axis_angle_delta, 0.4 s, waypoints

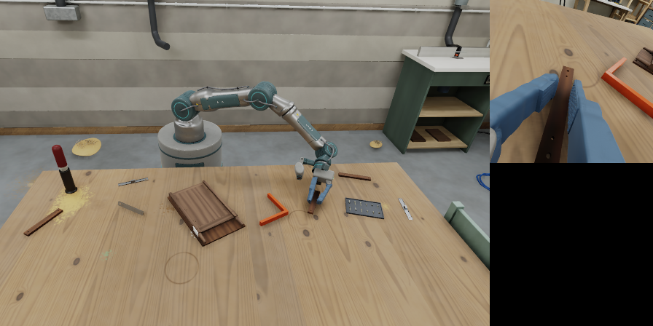R 556 524 794, 80 -42 -43, -46 -89 0, 21. Base. Camera 1526 130 1654, -82 9 -56, 9 100 3

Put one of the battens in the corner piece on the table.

position: 0.0 0.0 1.3; rotation: 0.66 -0.72 -0.22 0.1; gripper: 1.6
base: 0.0 0.0 0.0
